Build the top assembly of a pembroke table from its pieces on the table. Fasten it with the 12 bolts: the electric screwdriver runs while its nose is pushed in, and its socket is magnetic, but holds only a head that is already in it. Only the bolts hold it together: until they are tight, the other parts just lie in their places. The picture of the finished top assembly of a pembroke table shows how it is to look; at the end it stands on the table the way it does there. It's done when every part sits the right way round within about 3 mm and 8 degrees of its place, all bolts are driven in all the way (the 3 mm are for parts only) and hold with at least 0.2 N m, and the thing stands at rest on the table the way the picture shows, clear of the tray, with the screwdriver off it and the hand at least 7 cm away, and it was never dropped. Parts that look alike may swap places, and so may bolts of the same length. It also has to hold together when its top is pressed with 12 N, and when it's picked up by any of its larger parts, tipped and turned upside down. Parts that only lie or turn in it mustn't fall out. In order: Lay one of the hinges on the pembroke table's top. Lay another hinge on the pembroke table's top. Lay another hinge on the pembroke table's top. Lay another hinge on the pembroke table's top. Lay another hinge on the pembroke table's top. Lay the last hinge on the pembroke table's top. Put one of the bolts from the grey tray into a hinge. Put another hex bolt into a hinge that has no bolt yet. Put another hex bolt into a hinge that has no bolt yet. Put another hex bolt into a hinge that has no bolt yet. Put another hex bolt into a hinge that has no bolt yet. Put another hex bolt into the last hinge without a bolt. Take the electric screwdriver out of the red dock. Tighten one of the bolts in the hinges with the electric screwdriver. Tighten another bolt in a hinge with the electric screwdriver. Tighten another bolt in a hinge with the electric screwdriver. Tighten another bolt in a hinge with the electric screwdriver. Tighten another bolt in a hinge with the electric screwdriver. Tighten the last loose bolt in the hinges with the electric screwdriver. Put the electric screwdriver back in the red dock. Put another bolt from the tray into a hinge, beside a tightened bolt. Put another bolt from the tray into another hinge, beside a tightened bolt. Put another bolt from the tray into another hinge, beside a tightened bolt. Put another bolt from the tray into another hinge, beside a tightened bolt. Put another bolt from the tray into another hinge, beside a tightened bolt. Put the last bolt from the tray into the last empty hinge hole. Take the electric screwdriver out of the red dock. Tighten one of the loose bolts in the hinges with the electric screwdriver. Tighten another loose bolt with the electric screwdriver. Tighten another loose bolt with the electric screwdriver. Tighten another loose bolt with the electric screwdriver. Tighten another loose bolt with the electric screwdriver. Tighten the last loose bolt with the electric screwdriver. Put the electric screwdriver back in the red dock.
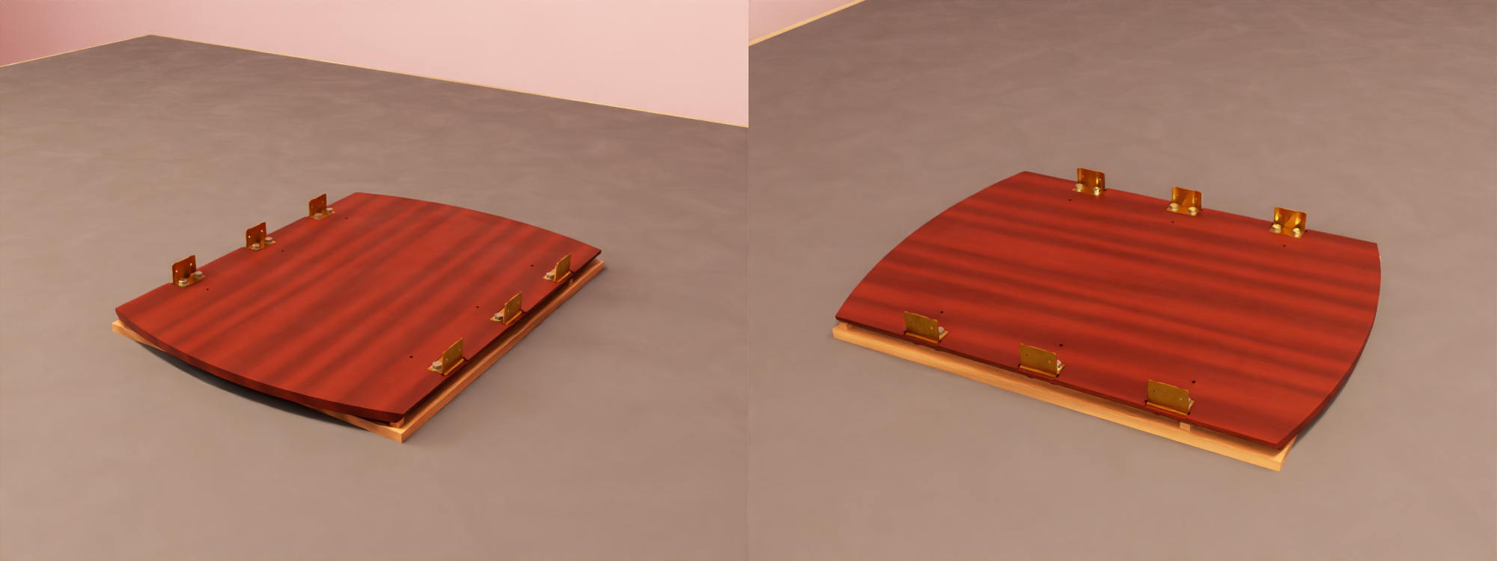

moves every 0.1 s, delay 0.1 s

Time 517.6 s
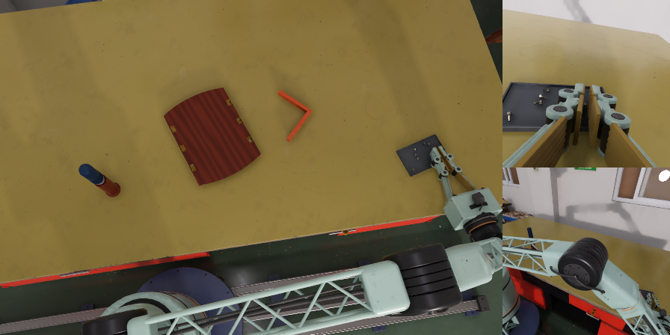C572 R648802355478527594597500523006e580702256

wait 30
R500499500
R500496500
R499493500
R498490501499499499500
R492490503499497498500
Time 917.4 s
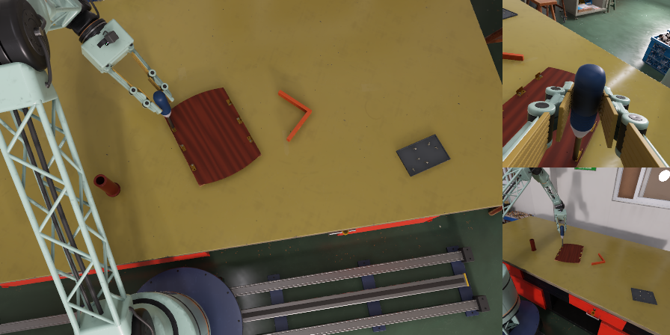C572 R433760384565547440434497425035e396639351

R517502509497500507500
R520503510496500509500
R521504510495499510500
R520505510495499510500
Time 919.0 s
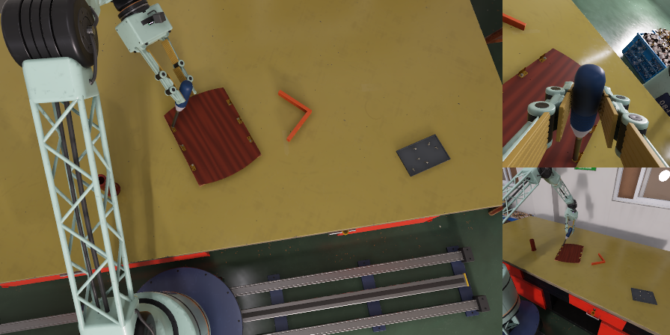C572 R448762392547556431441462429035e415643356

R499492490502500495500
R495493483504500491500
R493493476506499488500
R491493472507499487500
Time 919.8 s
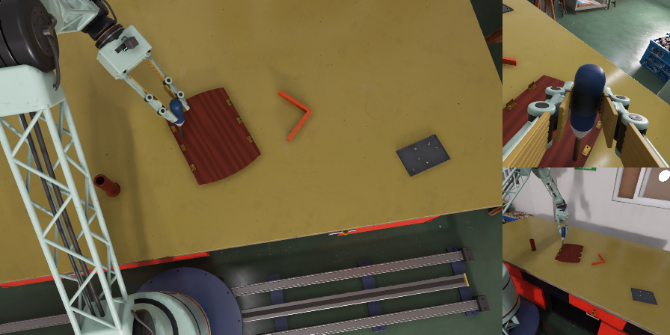C572 R444757374564549440435492424035e404630345

R495499489502502495500
R496500494
R496501497500501499500
hold
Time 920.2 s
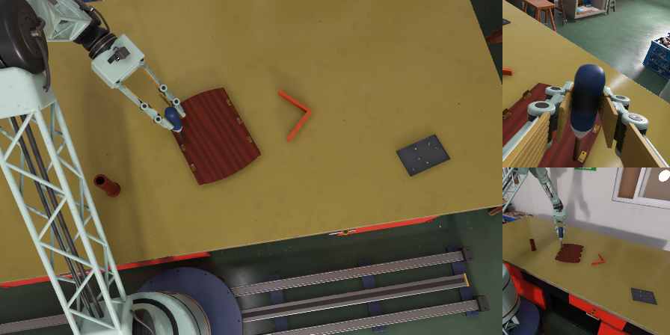C572 R441757370566547441434499425035e401629343

R499500499
hold
R499500500
hold
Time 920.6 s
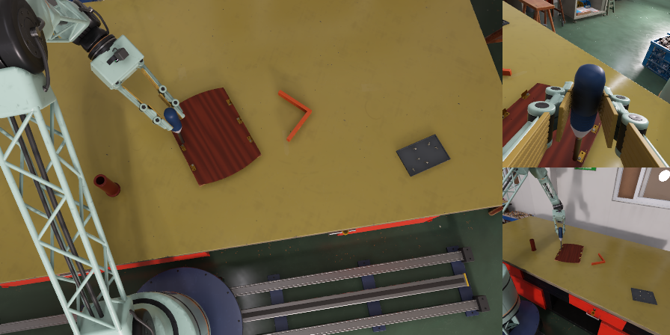C572 R441757369566546441434499425035e401629344

hold
hold
hold
hold
hold
hold
hold
hold
hold
hold
R500499500
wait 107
R500500498
R499500495
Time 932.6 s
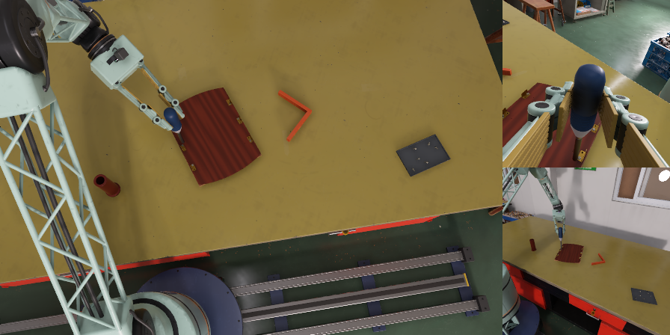C572 R441757369566546441434499425035e400629344

R498500494
R498500495
R499500497
R500501499
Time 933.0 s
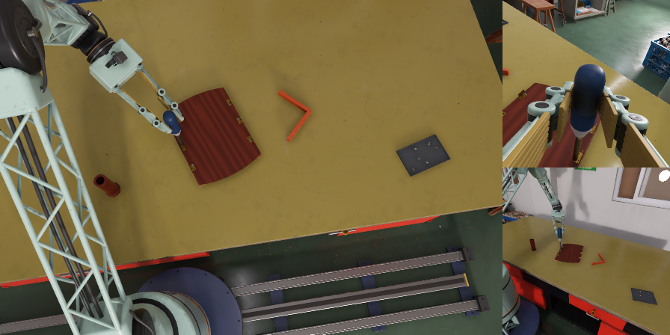C572 R440758367566546441434499425035e400628343

hold
R500501500
hold
hold
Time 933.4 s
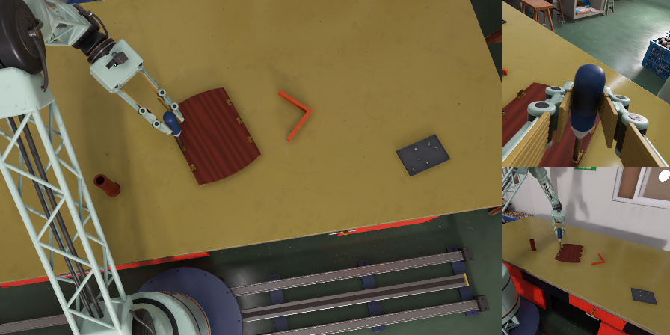C572 R440758367566546441434499425035e400628343

hold
R501501500
R501501501
R500500501
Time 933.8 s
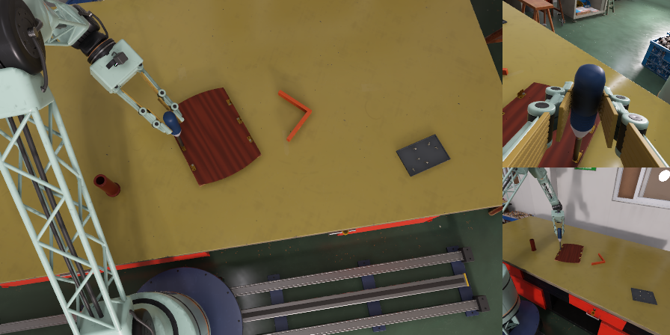C572 R441758367566546441434498425035e400629343

hold
R499501500
R499501499
hold
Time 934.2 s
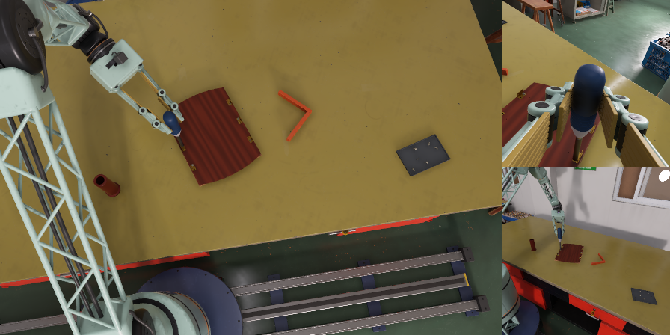C572 R440758367566546441434499425035e400629343

R500500499
R501500499500500501500
hold
hold
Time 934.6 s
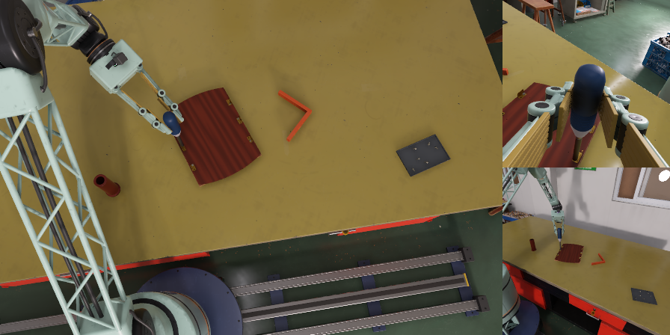C572 R440758367566546441434499425035e400628343

hold
hold
hold
hold
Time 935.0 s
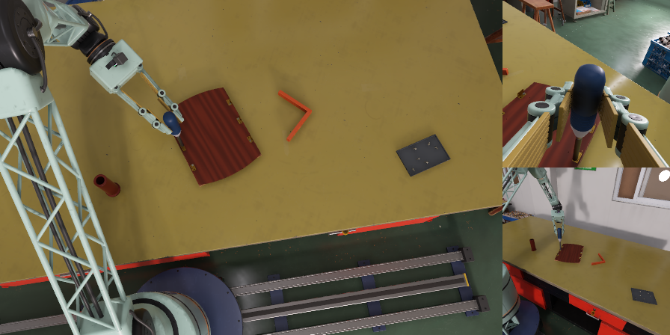C572 R440758367566546441434499425035e400628343

hold
hold
hold
hold
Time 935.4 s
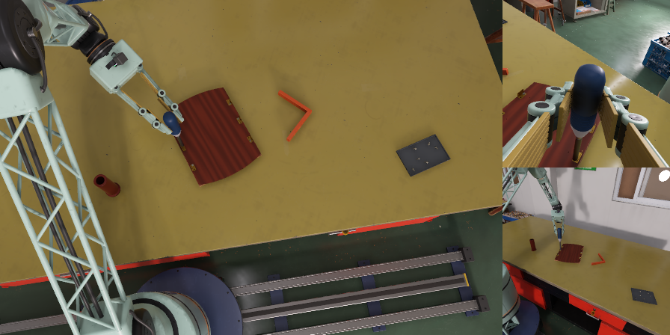C572 R440758367566546441434499425035e400628343

hold
hold
hold
hold
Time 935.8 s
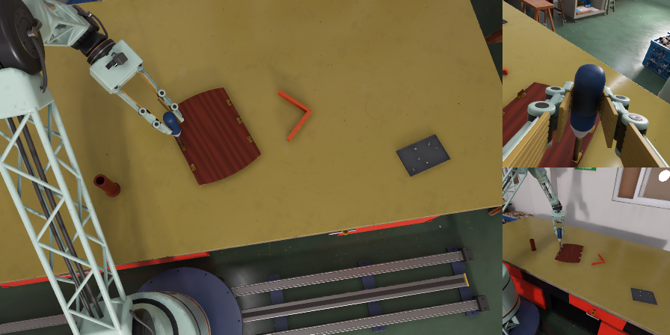C572 R440758367566546441434499425035e400628343

hold
hold
hold
hold
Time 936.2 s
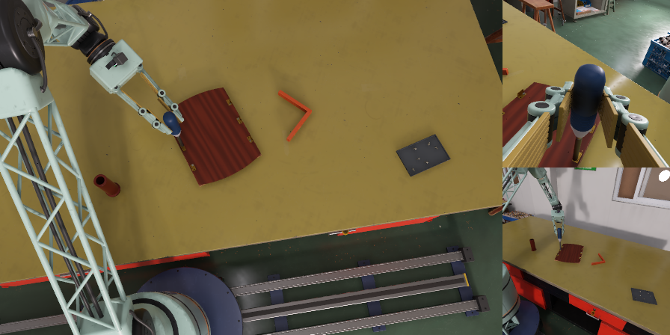C572 R440758367566546441434499425035e400628343

hold
hold
hold
hold
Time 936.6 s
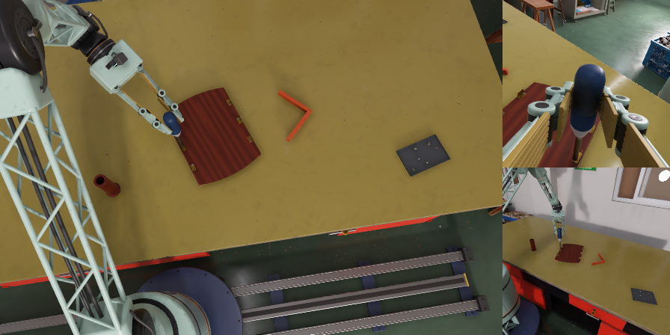C572 R440758367566546441434499425035e400628343

hold
hold
hold
hold
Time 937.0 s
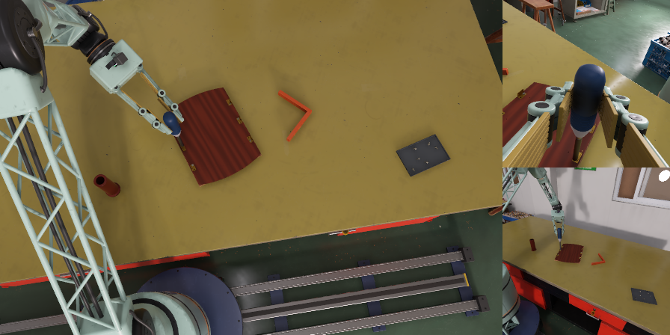C572 R440758367566546441434499425035e400628343

hold
hold
hold
hold
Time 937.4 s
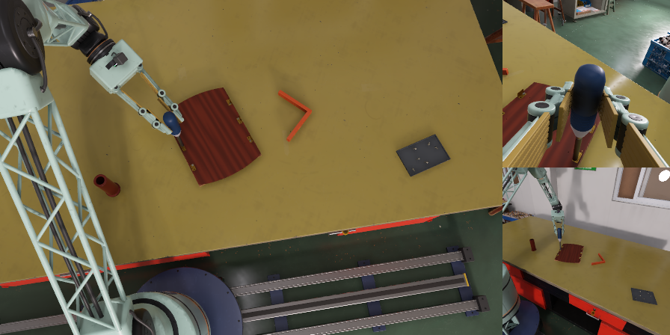C572 R440758367566546441434499425035e400628343

hold
hold
hold
hold
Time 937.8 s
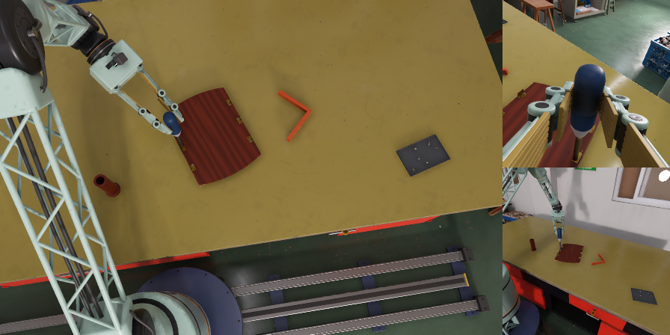C572 R440758367566546441434499425035e400628343

hold
hold
hold
hold
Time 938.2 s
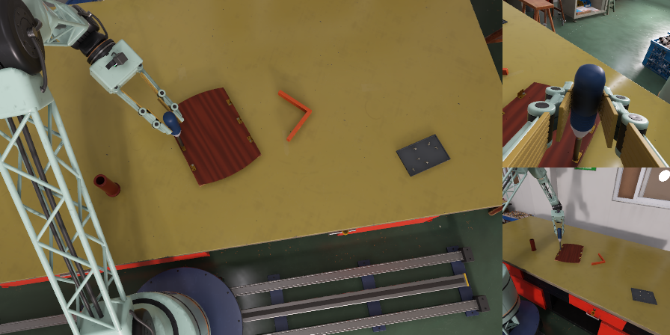C572 R440758367566546441434499425035e400628343

hold
hold
hold
hold
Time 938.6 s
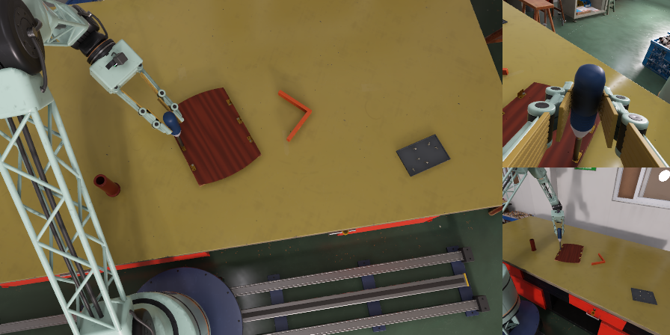C572 R440758367566546441434499425035e400628343

hold
hold
hold
hold
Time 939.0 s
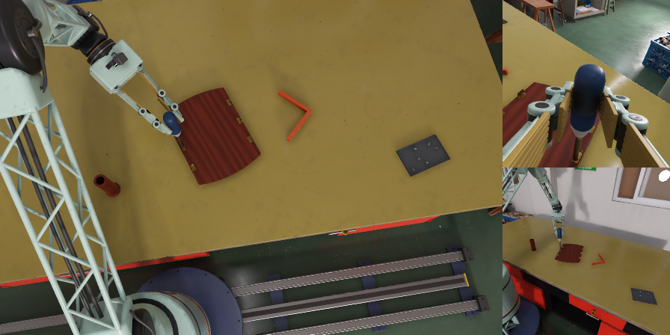C572 R440758367566546441434499425035e400628343

hold
hold
hold
hold
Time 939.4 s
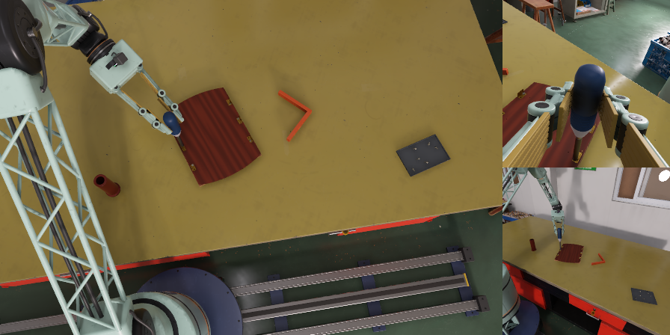C572 R440758367566546441434499425035e400628343

hold
hold
hold
hold
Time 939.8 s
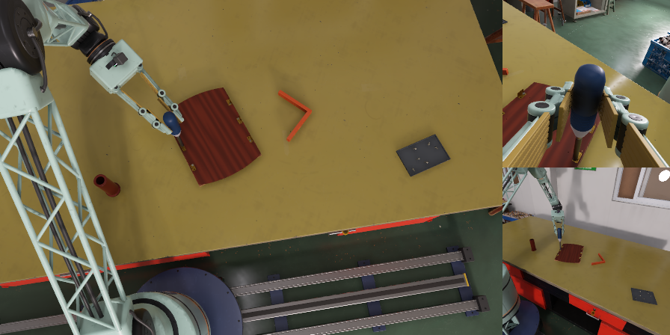C572 R440758367566546441434499425035e400628343

hold
hold
hold
hold
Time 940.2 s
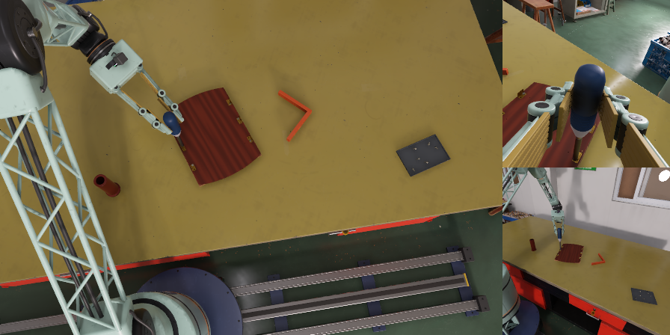C572 R440758367566546441434499425035e400628343

hold
hold
hold
hold
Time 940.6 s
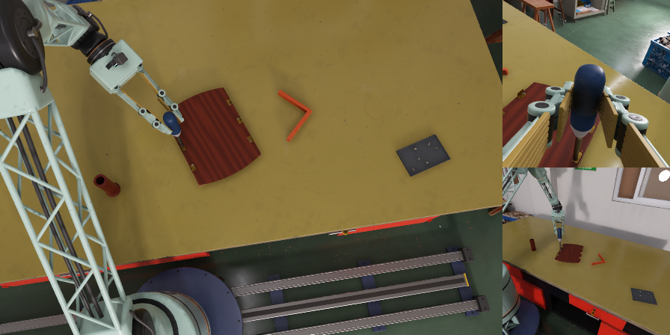C572 R440758367566546441434499425035e400628343

hold
hold
hold
hold
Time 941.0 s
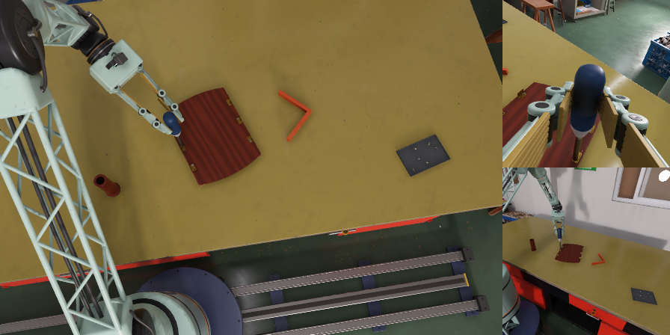C572 R440758367566546441434499425035e400628343

hold
hold
hold
hold
